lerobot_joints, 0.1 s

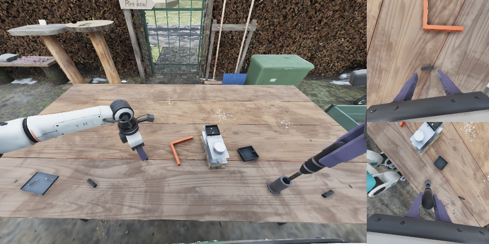R joints 112 93 -88 128 -76 109 -3, 292 -398 281, 1 0 -100, 64 -77 0, 33. L joints 76 39 -94 95 -102 79 -3, 470 183 52, 0 0 -100, -87 -49 0, 66. Torso joints 371. Base. Head -3 46. Camera 150 -4 581, 69 -4 -72, -5 -100 0
{"right_j1.pos": 111.9, "right_j2.pos": 93.0, "right_j3.pos": -88.5, "right_j4.pos": 127.6, "right_j5.pos": -76.3, "right_j6.pos": 108.7, "right_j7.pos": -3.1, "right_grip.pos": 26, "left_j1.pos": 76.2, "left_j2.pos": 38.8, "left_j3.pos": -93.7, "left_j4.pos": 94.7, "left_j5.pos": -101.7, "left_j6.pos": 78.7, "left_j7.pos": -3.4, "left_grip.pos": 52, "t1.pos": 370.7, "forward.pos": 0.0, "left.pos": 0.0, "turn_left.pos": 0.0, "pan.pos": -2.9, "tilt.pos": 46.1}

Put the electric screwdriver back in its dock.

{"right_j1.pos": 111.9, "right_j2.pos": 93.0, "right_j3.pos": -88.4, "right_j4.pos": 127.6, "right_j5.pos": -76.3, "right_j6.pos": 108.7, "right_j7.pos": -3.2, "right_grip.pos": 18, "left_j1.pos": 76.2, "left_j2.pos": 38.8, "left_j3.pos": -93.7, "left_j4.pos": 94.7, "left_j5.pos": -101.7, "left_j6.pos": 78.7, "left_j7.pos": -3.4, "left_grip.pos": 52, "t1.pos": 370.8, "forward.pos": 0.0, "left.pos": 0.0, "turn_left.pos": 0.0, "pan.pos": -2.8, "tilt.pos": 46.1}
